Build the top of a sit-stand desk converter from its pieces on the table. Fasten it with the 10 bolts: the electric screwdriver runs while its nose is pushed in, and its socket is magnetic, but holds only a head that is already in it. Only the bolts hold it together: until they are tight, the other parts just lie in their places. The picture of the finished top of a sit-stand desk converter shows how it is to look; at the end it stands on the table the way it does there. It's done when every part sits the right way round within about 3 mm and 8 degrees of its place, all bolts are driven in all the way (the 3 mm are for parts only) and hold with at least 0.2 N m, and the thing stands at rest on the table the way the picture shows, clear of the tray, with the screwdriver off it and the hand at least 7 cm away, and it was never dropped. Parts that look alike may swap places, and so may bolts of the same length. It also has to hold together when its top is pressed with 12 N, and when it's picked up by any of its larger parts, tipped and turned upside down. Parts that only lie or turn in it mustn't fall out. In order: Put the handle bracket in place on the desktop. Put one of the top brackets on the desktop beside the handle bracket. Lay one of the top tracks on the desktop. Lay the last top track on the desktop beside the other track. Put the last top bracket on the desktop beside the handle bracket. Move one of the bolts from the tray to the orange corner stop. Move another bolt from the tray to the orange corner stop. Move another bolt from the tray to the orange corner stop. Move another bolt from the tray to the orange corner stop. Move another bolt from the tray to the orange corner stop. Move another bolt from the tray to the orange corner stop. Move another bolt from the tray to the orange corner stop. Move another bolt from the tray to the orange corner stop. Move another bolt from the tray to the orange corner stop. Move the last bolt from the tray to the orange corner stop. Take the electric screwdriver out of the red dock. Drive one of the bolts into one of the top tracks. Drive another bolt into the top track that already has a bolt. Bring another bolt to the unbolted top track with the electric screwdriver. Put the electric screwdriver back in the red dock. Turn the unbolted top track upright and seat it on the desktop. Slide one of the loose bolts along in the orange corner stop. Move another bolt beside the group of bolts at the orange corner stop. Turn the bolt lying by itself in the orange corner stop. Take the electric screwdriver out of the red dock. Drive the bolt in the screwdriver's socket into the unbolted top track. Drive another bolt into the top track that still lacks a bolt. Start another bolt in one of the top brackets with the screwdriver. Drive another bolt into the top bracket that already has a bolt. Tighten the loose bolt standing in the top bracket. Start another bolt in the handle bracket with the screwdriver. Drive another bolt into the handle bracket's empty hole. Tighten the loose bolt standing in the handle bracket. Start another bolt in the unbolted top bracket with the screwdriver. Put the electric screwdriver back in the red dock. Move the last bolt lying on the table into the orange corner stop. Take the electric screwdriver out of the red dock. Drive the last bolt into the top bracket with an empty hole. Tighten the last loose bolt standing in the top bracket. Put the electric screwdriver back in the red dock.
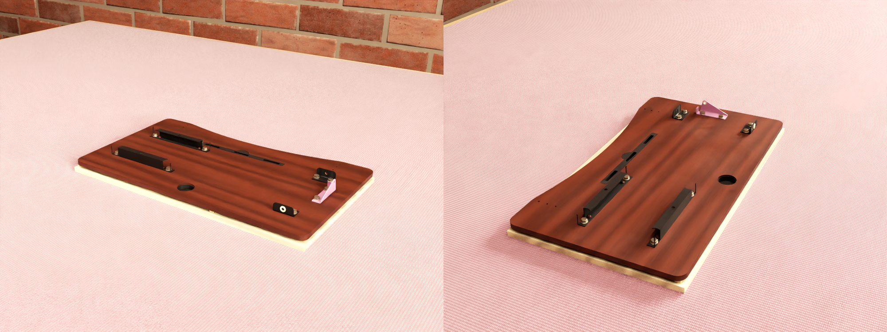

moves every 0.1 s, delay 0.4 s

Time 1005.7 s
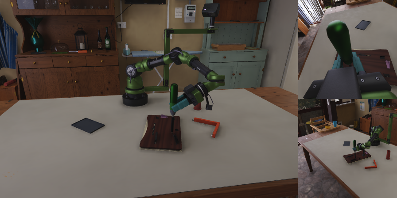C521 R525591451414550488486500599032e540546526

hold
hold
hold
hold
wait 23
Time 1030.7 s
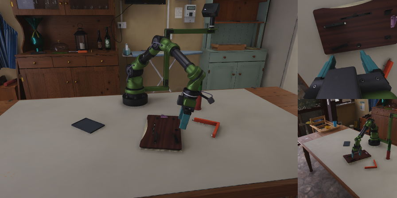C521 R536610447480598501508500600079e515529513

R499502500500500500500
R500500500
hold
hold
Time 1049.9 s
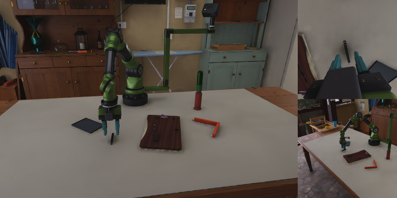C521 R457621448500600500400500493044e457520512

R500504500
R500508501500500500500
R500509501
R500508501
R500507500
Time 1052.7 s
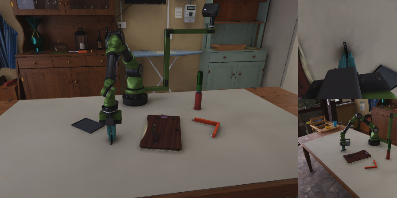C521 R457628449500600499400500493007e460521510

R507486499500501500500
R516485498
R529487498500502500500
R540489498500504500500
R547492497500504500500
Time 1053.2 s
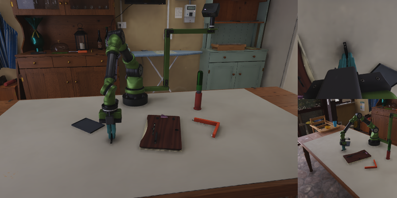C521 R458625449500600499400500493007e460520510

R551493496500504500500
R552494496500504499500
R553496495500505499500
R554498495500505500500
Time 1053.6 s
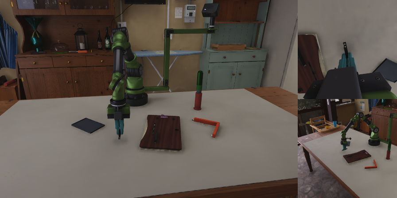C521 R469620448500600499400500497007e467518512

R554500495500504500500
R553501495500504500500
R549503495500504500500
R540504496500503499500
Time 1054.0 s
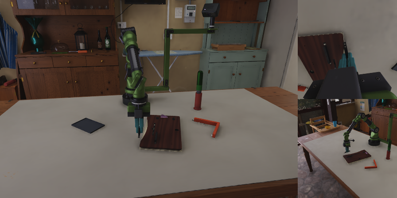C521 R492617445500600499400500504007e477518510

R530505498500503499500
R520506499
R512507499
hold
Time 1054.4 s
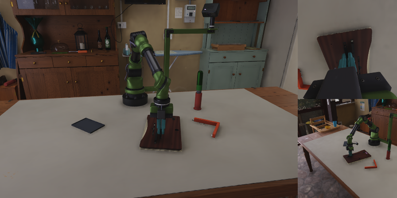C521 R515617443499600500401499510007e489523506

hold
hold
R500500500
hold
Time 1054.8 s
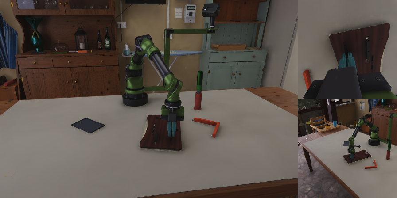C521 R525620442500600500401500513007e494527504

hold
hold
hold
hold
hold
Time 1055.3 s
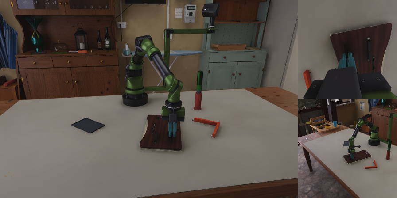C521 R525620442500600500401500513007e494527504

R500503500
R499507500
R499508501500501500500
R500506500
R500505500
R500504500
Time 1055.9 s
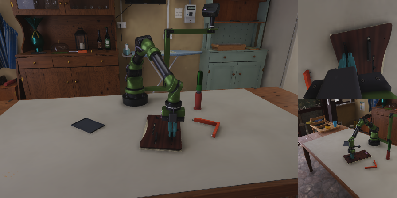C521 R525621442500600500401500513007e494528504

hold
hold
hold
hold
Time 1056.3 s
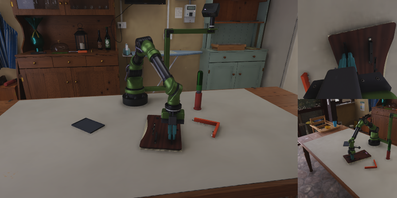C521 R525624442500600500401500514007e495529503

hold
hold
hold
hold
hold
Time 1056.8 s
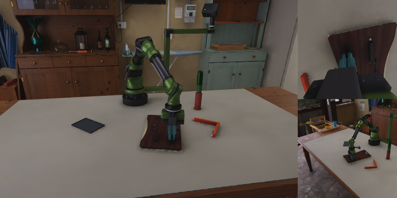C521 R525624442500600499401500514007e495529503

R500501500500500500507
hold
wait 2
R500498500
R500494500
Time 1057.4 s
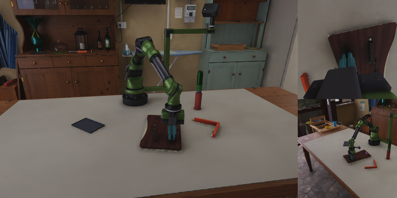C521 R525624442500600499401501514007e495529503

R500489500500500500536
R500485500
R500484500
R500487500
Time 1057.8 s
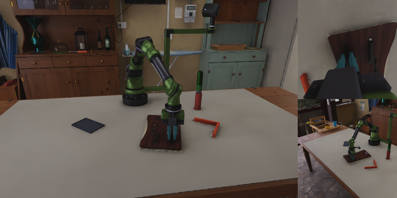C521 R525624442500600499401500514014e495529503

R500491500
R500496500
R500499500
hold
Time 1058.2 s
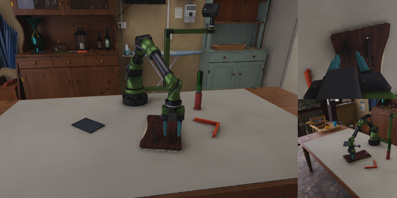C521 R525618442500600499401500514050e494526505

hold
Re508499503
hold
hold
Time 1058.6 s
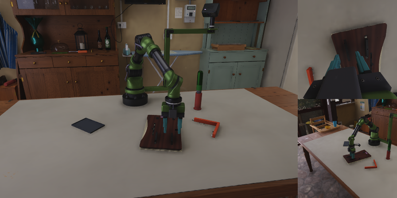C521 R525616442500600499401500514050e494525505

hold
hold
hold
hold
